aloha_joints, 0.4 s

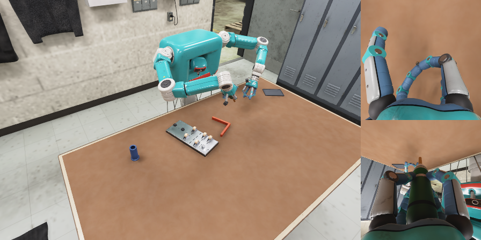R joints 70 46 -47 87 -65 81 65, 476 -95 248, -21 65 -73, -94 8 34, 28, tips 0 -21 121, 22 0 122, 0 20 123, -19 0 122. L joints 54 70 -67 118 -94 46 -81, 416 194 72, 14 -53 -84, -74 -62 26, 0, tips 0 5 111, 75 0 122, 0 -6 111, -75 0 122. Torso joints 404. Base. Camera 1071 -954 895, -60 48 -65, 63 78 0
[0.942, 1.216, -1.172, 2.056, -1.646, 0.806, -1.421, 0.00, 0.000, 0.005, 0.111, 0.075, 0.000, 0.122, 0.000, -0.006, 0.111, -0.075, 0.000, 0.122, 1.225, 0.808, -0.817, 1.520, -1.137, 1.420, 1.130, 0.22, 0.000, -0.021, 0.121, 0.022, 0.000, 0.122, 0.000, 0.020, 0.123, -0.019, 0.000, 0.122, 0.404, 0.000, 0.000, 0.000]

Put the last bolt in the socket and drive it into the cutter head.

[0.948, 1.137, -1.185, 2.101, -1.749, 0.732, -1.893, 0.00, 0.000, 0.000, 0.107, 0.075, 0.000, 0.122, 0.000, 0.003, 0.104, -0.075, 0.000, 0.122, 1.210, 0.741, -0.826, 1.515, -1.102, 1.328, 1.293, 0.10, 0.000, 0.007, 0.103, -0.021, 0.003, 0.084, 0.000, -0.024, 0.082, 0.022, 0.003, 0.084, 0.405, 0.000, 0.000, 0.000]
